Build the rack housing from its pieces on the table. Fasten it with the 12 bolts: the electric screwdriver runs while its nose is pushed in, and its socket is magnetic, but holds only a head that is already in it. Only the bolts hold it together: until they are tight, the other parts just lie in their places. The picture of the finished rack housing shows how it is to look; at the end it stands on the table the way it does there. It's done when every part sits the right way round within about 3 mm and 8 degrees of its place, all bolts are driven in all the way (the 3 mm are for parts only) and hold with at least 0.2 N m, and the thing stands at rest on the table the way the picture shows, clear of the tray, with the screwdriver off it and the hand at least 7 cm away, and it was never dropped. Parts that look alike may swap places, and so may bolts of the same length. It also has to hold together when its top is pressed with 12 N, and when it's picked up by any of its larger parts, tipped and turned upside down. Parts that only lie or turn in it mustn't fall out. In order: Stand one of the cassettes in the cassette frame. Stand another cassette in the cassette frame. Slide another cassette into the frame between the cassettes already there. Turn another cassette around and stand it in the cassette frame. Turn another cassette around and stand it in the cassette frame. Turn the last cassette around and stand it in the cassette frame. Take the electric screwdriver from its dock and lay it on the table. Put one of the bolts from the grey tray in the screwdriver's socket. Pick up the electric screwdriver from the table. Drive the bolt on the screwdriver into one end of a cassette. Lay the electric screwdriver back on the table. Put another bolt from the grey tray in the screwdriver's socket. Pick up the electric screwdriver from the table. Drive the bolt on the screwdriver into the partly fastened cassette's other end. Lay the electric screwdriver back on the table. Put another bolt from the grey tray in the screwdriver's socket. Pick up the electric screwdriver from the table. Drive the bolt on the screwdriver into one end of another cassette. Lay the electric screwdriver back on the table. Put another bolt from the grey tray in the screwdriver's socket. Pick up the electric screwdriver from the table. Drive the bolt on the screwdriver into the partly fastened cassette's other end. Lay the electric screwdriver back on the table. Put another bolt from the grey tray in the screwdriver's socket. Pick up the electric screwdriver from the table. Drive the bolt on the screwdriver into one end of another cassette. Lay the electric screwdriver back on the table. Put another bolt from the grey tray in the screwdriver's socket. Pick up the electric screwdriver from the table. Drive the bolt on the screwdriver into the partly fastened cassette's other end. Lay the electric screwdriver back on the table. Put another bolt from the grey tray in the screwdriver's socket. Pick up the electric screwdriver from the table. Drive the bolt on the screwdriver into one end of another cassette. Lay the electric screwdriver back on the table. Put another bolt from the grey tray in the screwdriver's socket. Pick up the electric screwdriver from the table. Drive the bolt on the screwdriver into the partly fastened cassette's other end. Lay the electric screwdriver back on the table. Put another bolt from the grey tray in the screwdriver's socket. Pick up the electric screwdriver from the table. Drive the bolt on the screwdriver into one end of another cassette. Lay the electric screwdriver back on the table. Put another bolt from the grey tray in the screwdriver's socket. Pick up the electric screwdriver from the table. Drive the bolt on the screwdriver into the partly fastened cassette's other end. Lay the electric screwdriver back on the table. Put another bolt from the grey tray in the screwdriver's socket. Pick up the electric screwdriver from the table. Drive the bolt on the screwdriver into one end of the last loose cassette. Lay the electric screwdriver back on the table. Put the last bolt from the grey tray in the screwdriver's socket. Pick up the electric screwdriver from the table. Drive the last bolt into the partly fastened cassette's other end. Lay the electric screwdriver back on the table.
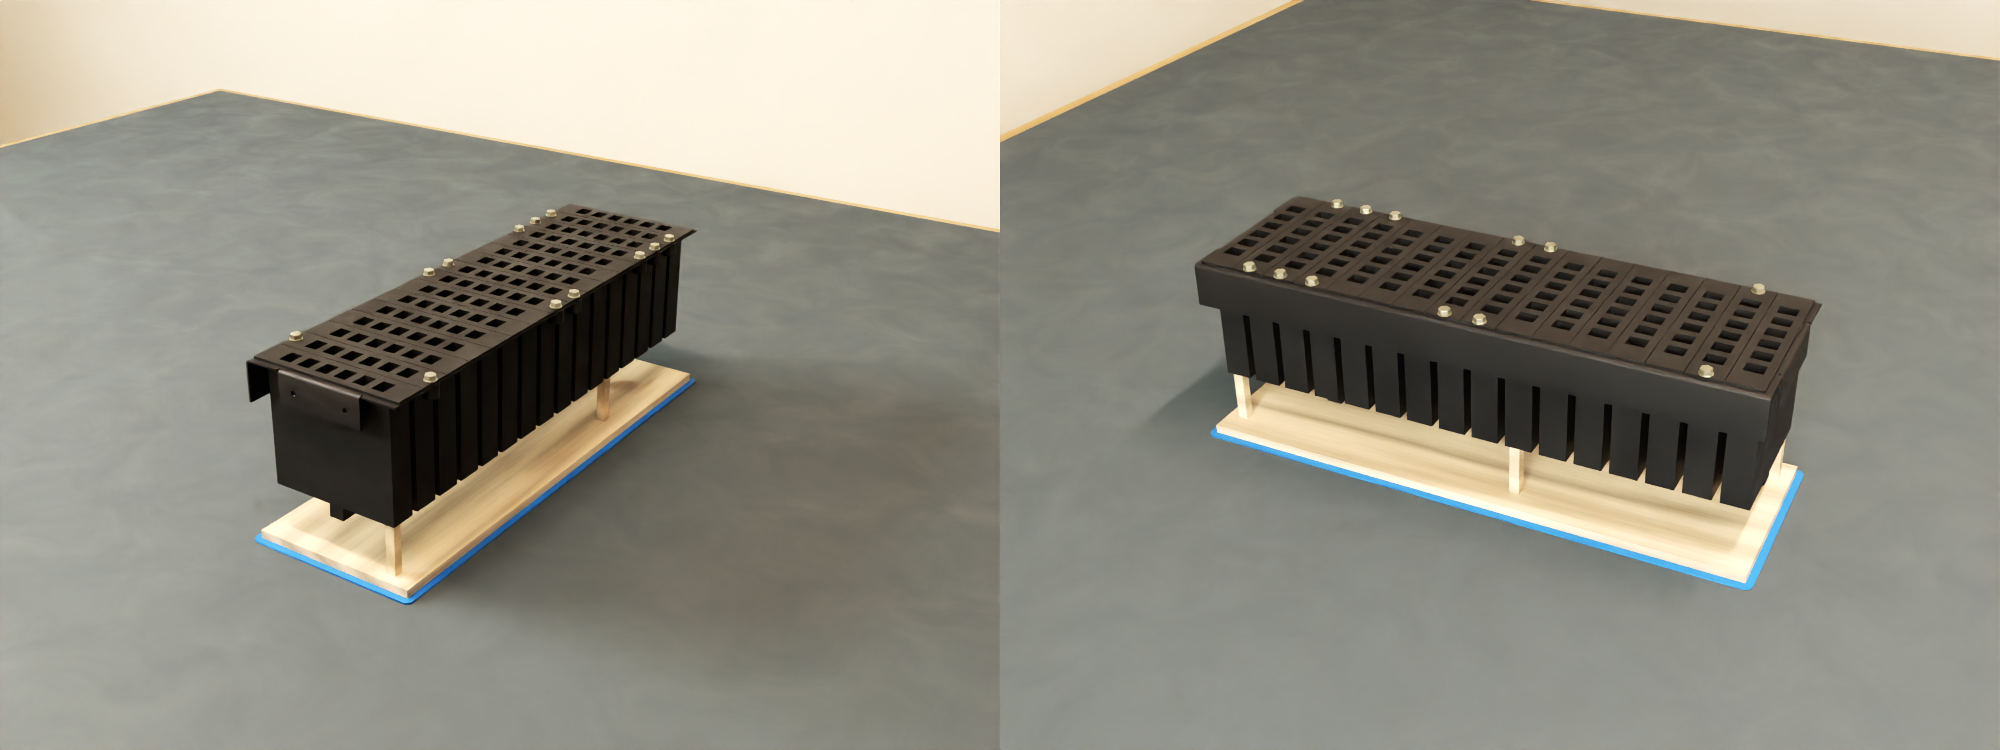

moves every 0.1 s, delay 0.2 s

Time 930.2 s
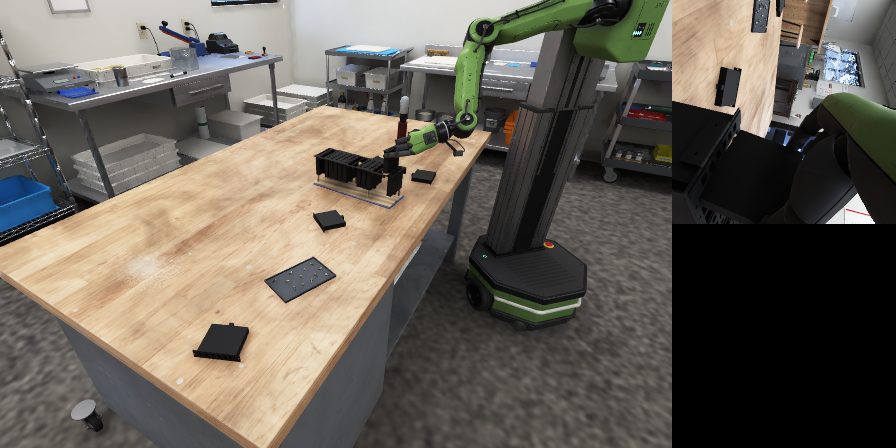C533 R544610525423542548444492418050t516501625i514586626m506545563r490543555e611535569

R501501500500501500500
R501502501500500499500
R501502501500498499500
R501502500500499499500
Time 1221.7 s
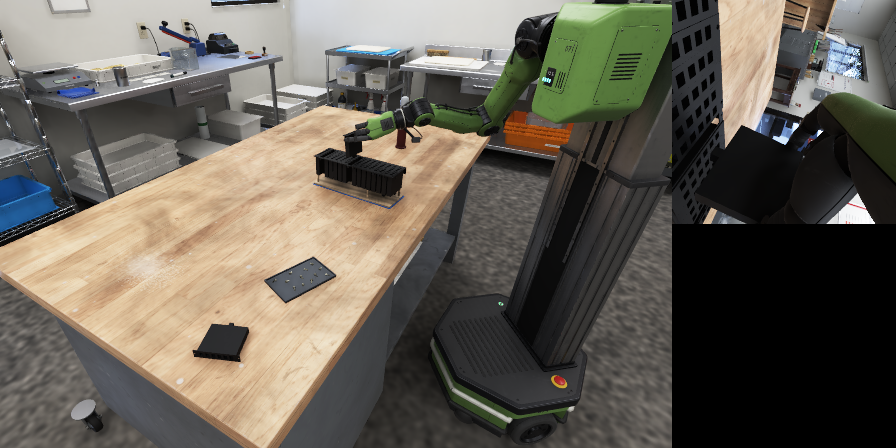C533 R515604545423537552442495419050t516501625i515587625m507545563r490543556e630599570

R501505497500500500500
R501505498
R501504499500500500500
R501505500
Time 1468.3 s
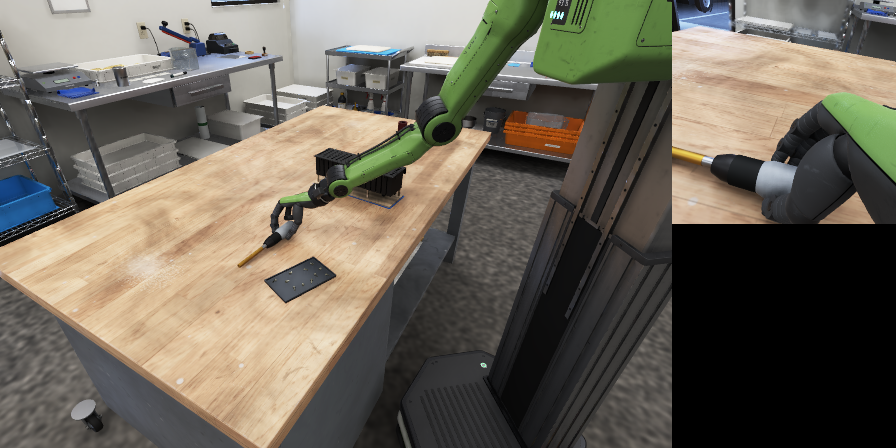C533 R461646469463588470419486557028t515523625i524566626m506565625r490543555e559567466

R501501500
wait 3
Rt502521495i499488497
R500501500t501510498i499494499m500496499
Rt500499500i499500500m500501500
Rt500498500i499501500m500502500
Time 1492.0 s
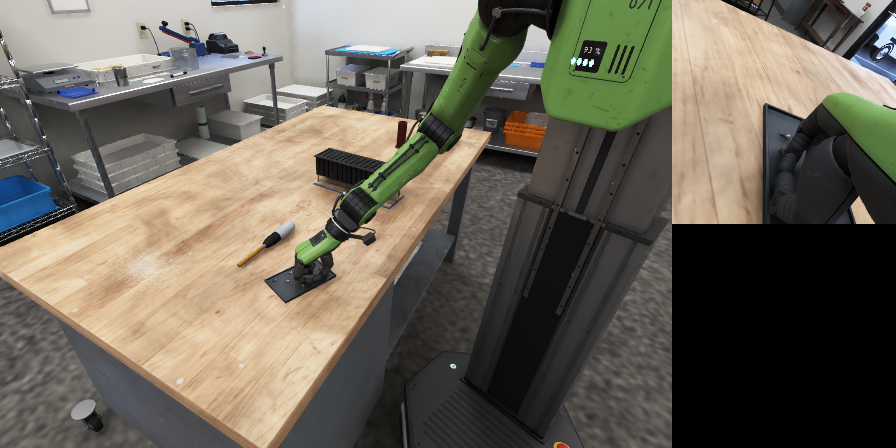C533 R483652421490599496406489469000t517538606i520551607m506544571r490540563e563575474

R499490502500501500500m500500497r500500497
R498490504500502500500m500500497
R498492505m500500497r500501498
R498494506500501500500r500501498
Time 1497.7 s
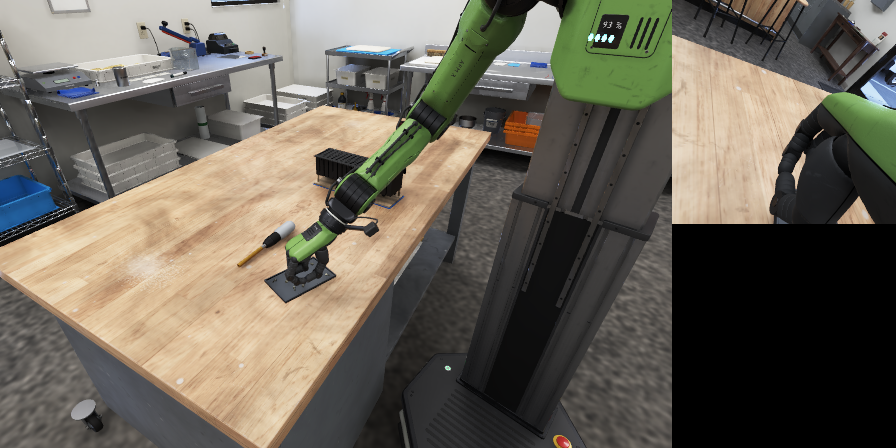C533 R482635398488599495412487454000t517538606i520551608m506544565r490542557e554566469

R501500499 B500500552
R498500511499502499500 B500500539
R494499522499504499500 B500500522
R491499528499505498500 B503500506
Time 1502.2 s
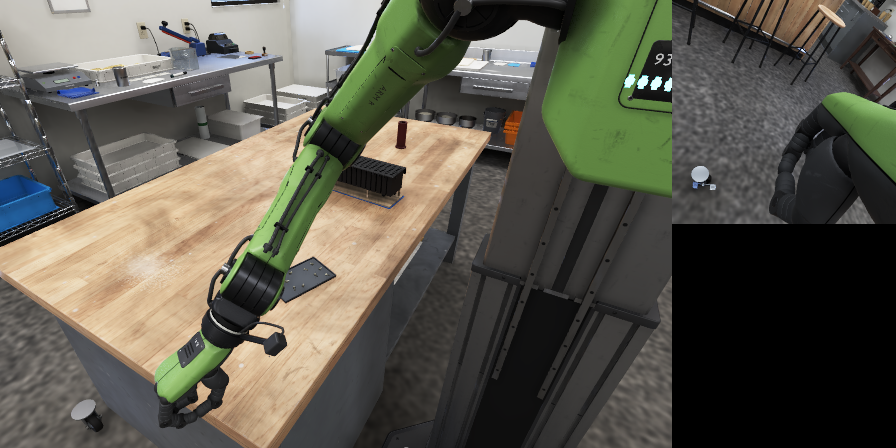C533 R447632329496600493413493451000t517538605i520551608m506544565r490542557e498553406

R505513550501516492500
R504514550501517493500
R502514550502517494500
R500512551502517496500
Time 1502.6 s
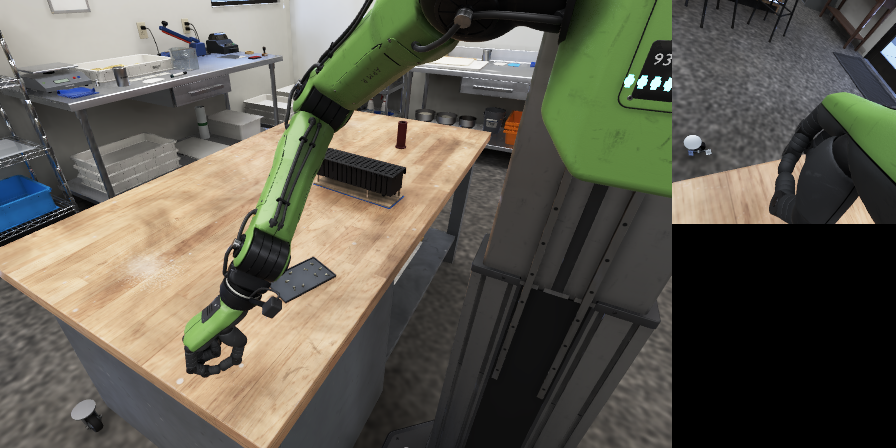C533 R450636351508599493404506473000t517538605i520551608m506544565r490542557e494540415

R499510551502517496500
R499508552502517497500
R499506553502517498500
R496504551501517499500
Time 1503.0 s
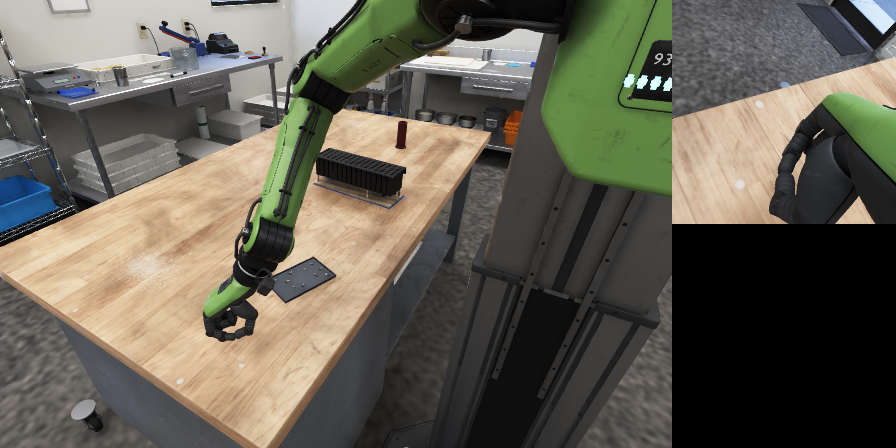C533 R451641373513599492401513499000t518538605i520551608m506544565r490542557e494534419

R489501542500516501500
R483499537499517502500
R481499537498518503500
R483499541499517504500
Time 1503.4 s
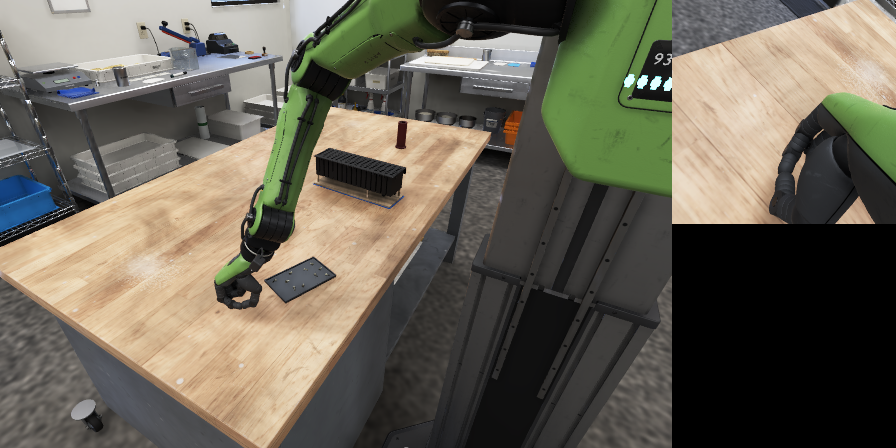C533 R448643394513599489404515524000t518538605i520551608m506544565r490542557e493529421

R488499546502516504500
R493500550504514504500
R498501552505512503500
R501502550505511503500t501503499
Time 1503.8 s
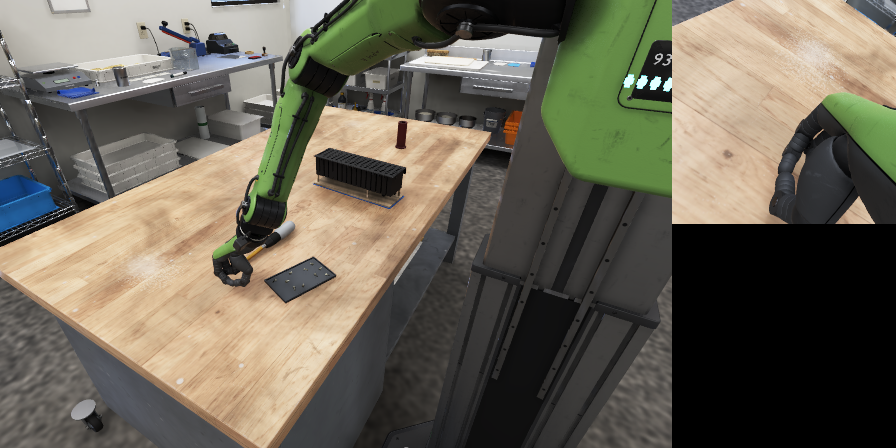C533 R441643412504599486412510547000t518538605i520551608m506544565r490542557e493528421

R499504542504510503500
R496506532502509504500
R495507521502508504500
R497506511501506503500i500497498
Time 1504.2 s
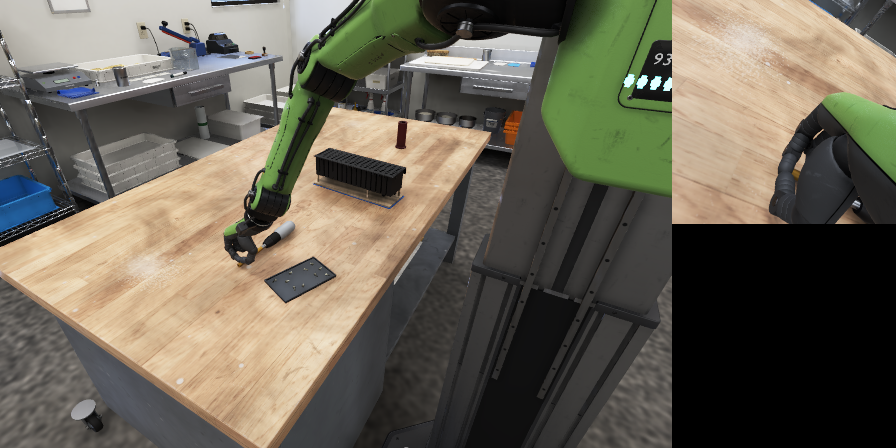C533 R440644433498600492421503562000t518538605i520551608m506544565r490542557e496531422

R499503504
R500501501
R500500501501500500500
hold
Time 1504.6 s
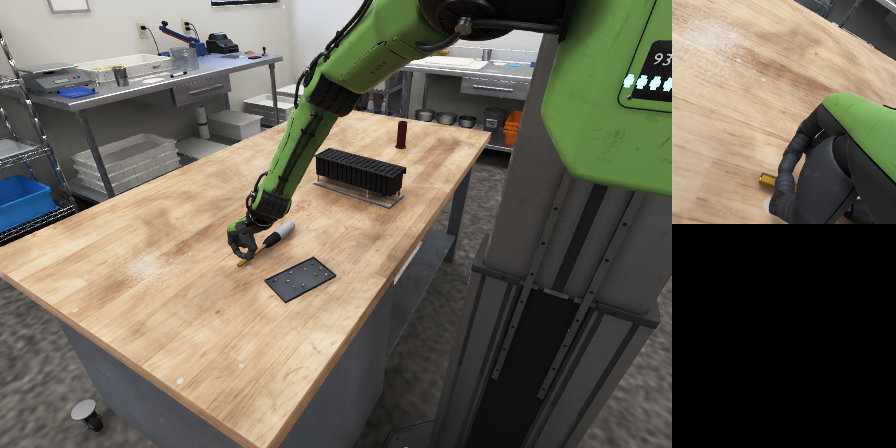C533 R439646439494600493427500568000t518538606i520551608m506544565r490542557e498536420

hold
hold
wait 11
R499499498
R498498496499501501500t500503499
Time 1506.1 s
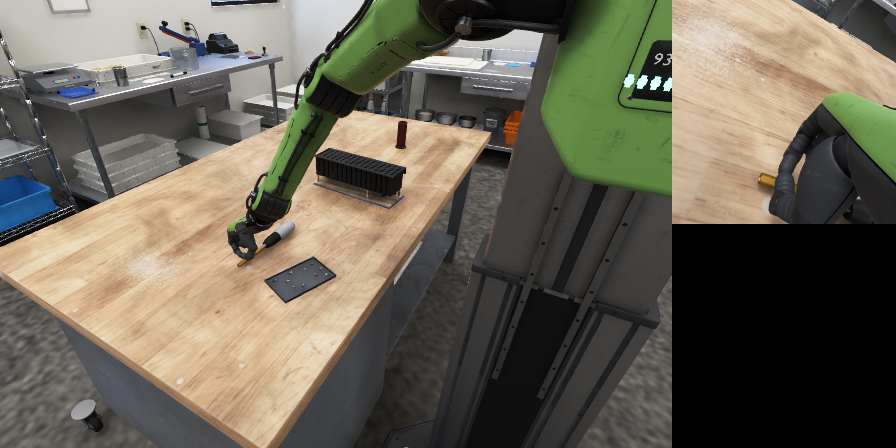C533 R439646440493600494427499568000t518538606i519551608m506544565r490542557e498536420

R496498494498501501500
R494500493497502502500
R492502493496502502500
R493504493497501502500t500503498
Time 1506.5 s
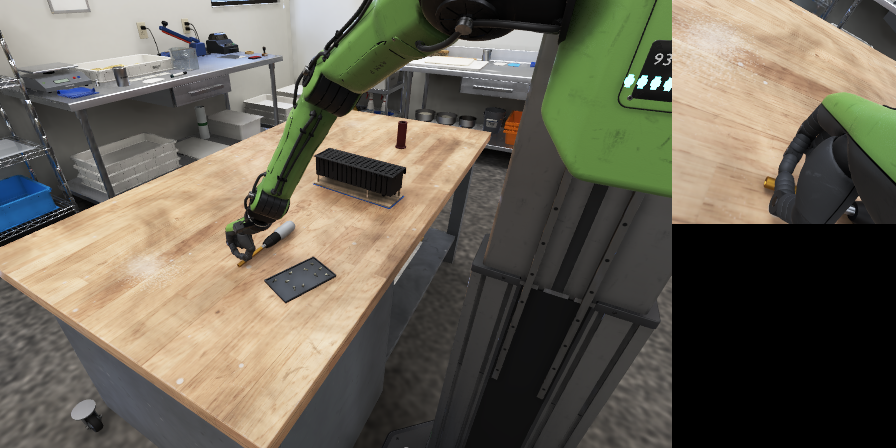C533 R438646438492599492428500569000t518538606i519551608m506544565r490542557e498536420

R494506493
R496508493
R497508495
R498507496500499500500
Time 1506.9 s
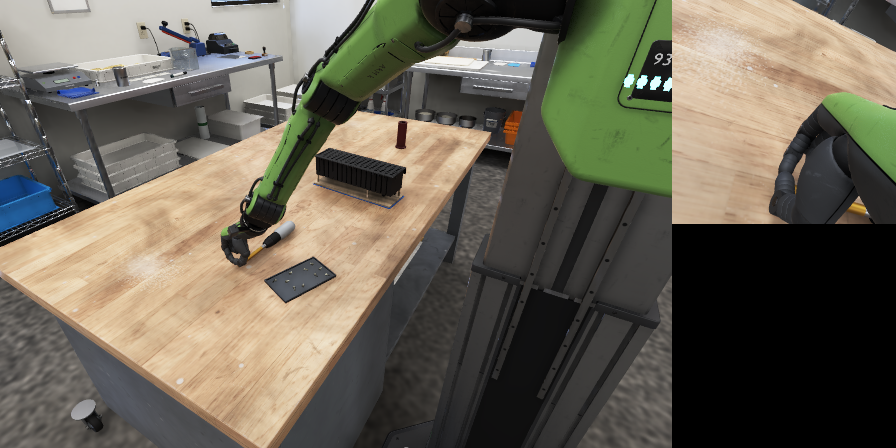C533 R435648435490599489429500570000t518538606i519551608m506544565r490542557e498539418

R500506499
R501505500
R501503501500501500500
hold
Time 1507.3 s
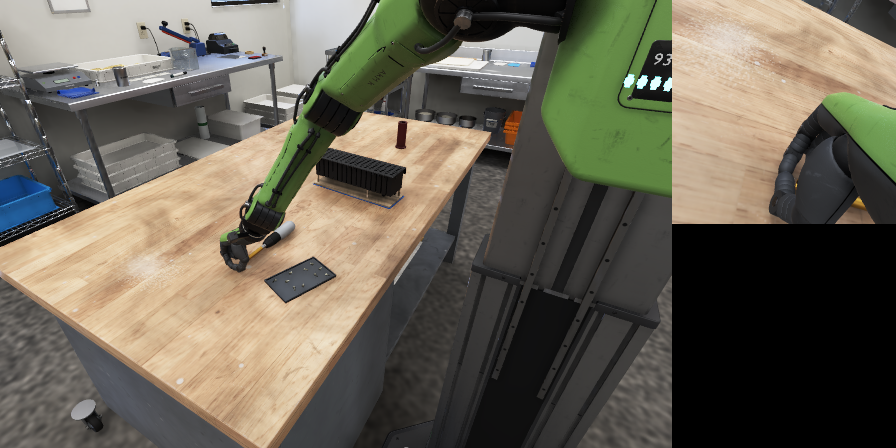C533 R434651434490599489428500570000t518538606i519551608m506544565r490542557e498543415

R501499502
R501499502
R501499502
R501500502
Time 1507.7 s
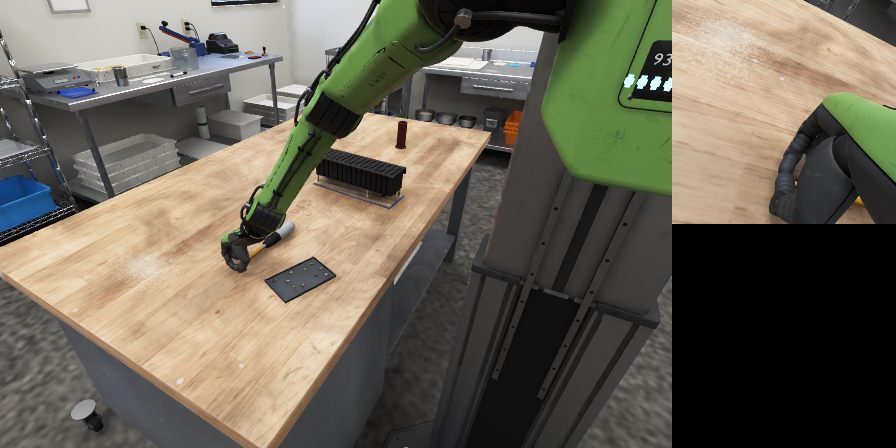C533 R435651434490599489429500570000t518538606i519551608m506544565r490542557e498544415

hold
R500501501501499500500
R499500501
R499499501501499500500
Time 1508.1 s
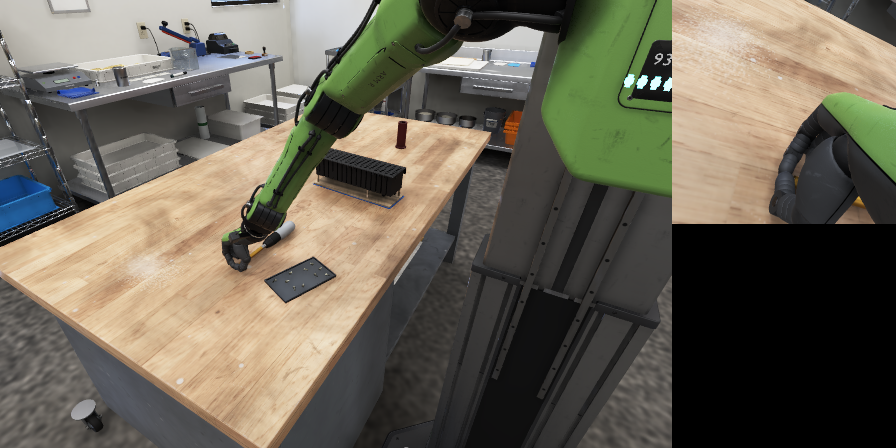C533 R435651435490599489429500570000t518538606i519551608m506544565r490542557e499544415

R500498501501499500500
R501498501502499499500
R502499500502499499500
R502499499502498499500
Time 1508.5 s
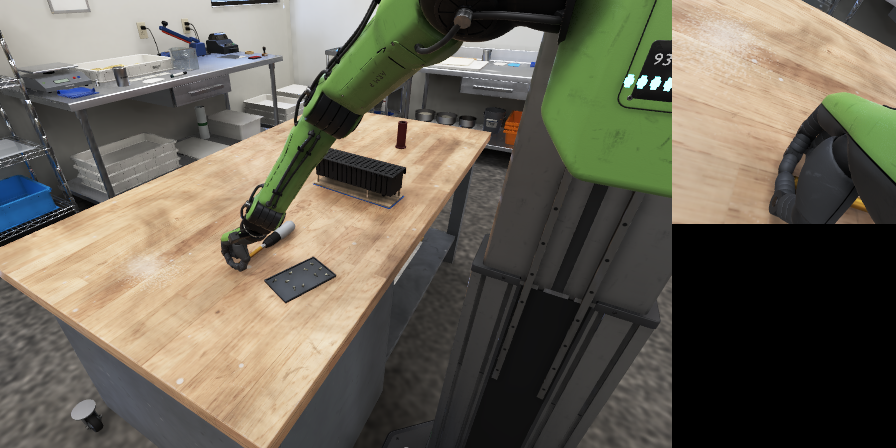C533 R434651435490599491428500569000t518538606i519551608m506544565r490542557e498544415

R502500499
R502500500
R503500500
R503500499501499499500
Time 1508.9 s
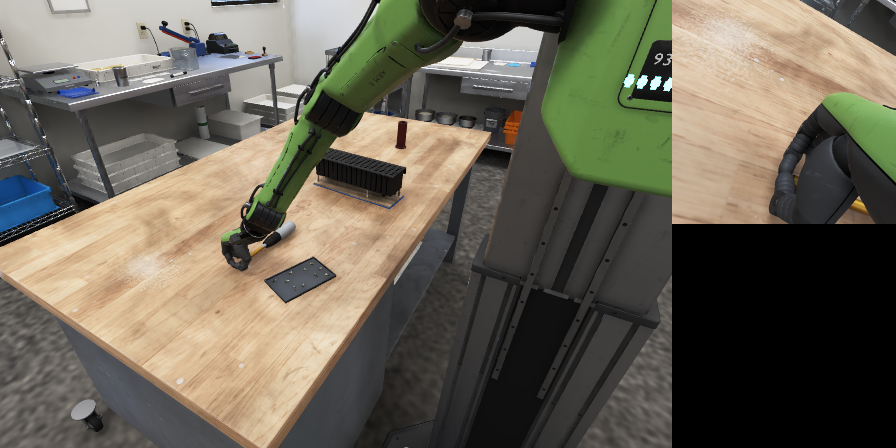C533 R435651435492599493426499567000t518538606i519551608m506544565r490542557e498543415

R503500499502499499500t500504498i501496497
hold
R502500500
R503500500501499499500i500496498
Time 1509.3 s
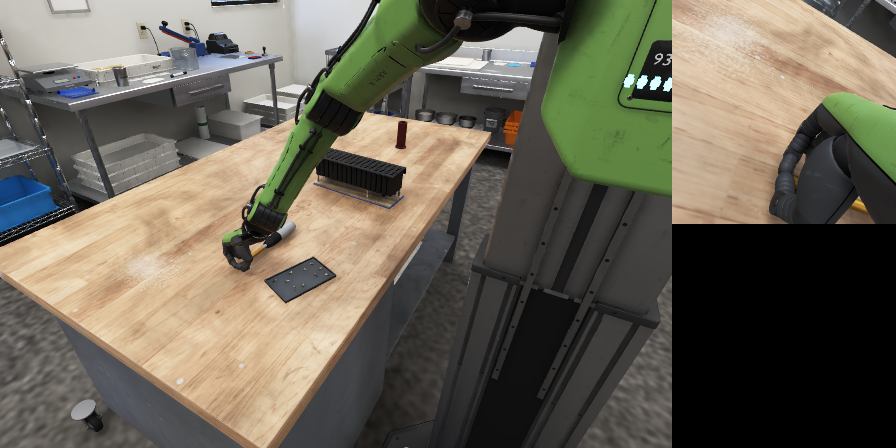C533 R436651435493600494426498567000t517538606i520551608m506544565r490542557e499543416

R503500500502499499500
R502500500502499499500
R501500500502498499500
R500499501502498499500
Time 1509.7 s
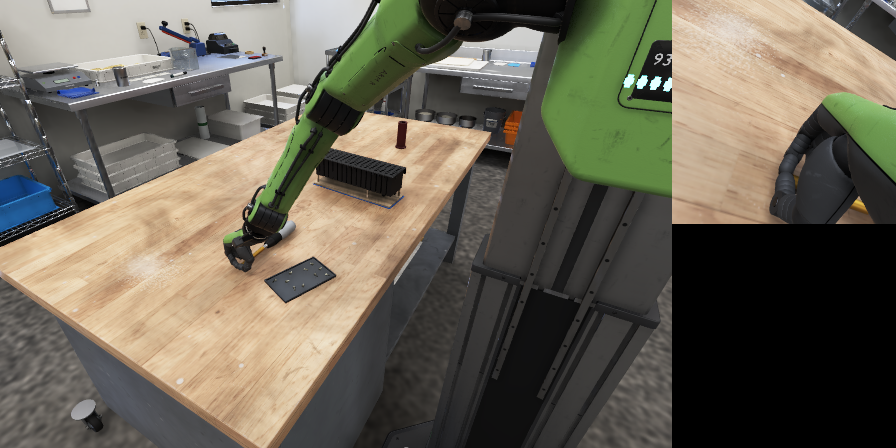C533 R437651435494600496425498566000t517538606i519551608m506544565r490542557e499543416

R499499502
R499499502501499500500
R499500502500499500500
R499499502499500501500
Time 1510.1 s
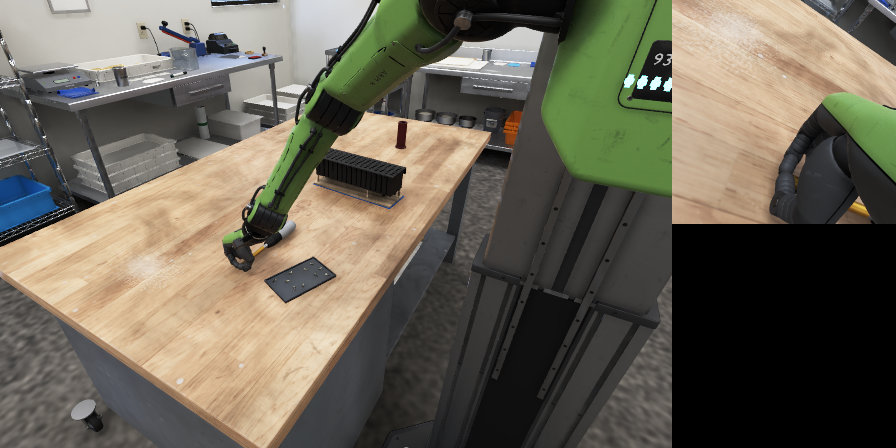C533 R437651435495600498423497564000t517538606i519551608m506544565r490542557e499543416

R499499502498501501500
R498499503498502501500
R499500503498502501500
R499500501498502501500
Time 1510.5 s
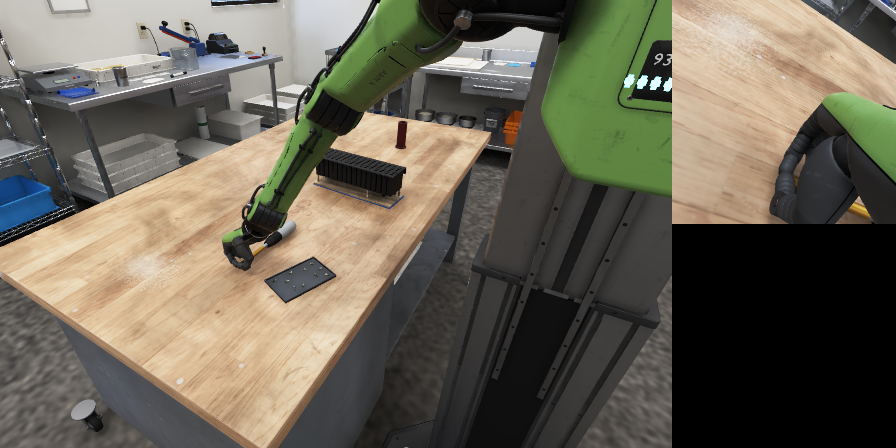C533 R436651436494600497424498565000t517538606i519551608m506544565r490542557e499543416

R499500501
R499500502
R499500502
R499500501501499500500
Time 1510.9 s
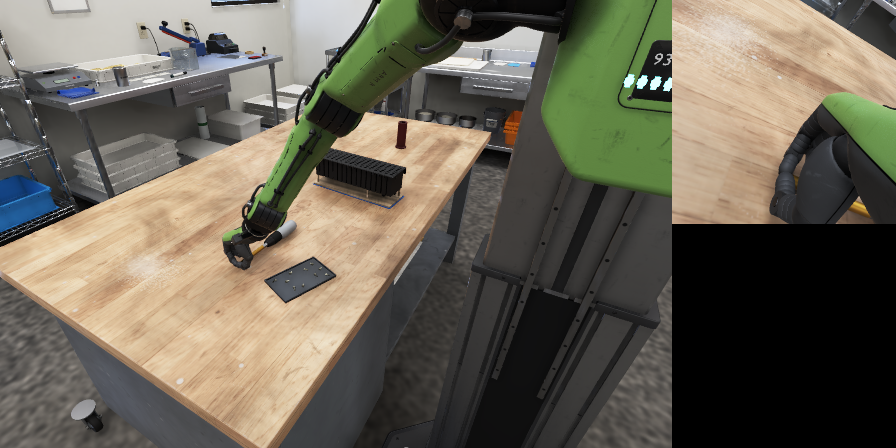C533 R436651437493600495425498566000t517538606i519551608m506544565r490542557e499543415

R500500500501498499500
R501499500501498499500
R502499500502499499500
R502499500
